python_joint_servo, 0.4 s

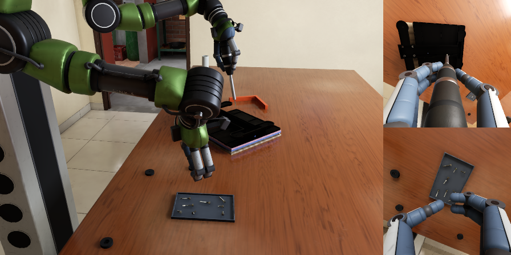R joints 4 -10 90 40 -96 60, 373 -158 103, 7 7 -99, 40 -92 -4, 10, tips 0 -14 129, 12 13 130, -12 13 131. L joints 24 -5 106 51 -87 100, 482 270 243, 19 -14 -97, 50 -84 22, 20, tips 0 20 144, 12 -16 146, -12 -17 146. Torso joints 812. Base. Camera 378 -781 511, -2 90 -42, 100 2 -2
right.servo_j([0.061, -0.172, 1.573, 0.692, -1.681, 1.044])
right.gripper.move(0.010)
right.move_thumb(0.000, -0.014, 0.129)
right.move_index(0.012, 0.013, 0.130)
right.move_middle(-0.012, 0.013, 0.131)
left.servo_j([0.412, -0.080, 1.842, 0.897, -1.513, 1.738])
left.gripper.move(0.020)
left.move_thumb(0.000, 0.020, 0.144)
left.move_index(0.012, -0.016, 0.146)
left.move_middle(-0.012, -0.017, 0.146)
torso.move(0.812)
base.move(0.000, 0.000, 0.000)

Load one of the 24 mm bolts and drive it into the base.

right.servo_j([0.042, -0.156, 1.504, 0.637, -1.642, 1.115])
right.move_thumb(0.000, -0.013, 0.129)
right.move_index(0.012, 0.012, 0.130)
left.servo_j([0.427, 0.020, 1.722, 0.692, -1.622, 1.751])
left.gripper.move(0.006)
left.move_thumb(0.000, -0.011, 0.127)
left.move_index(0.012, 0.006, 0.136)
left.move_middle(-0.012, 0.008, 0.134)
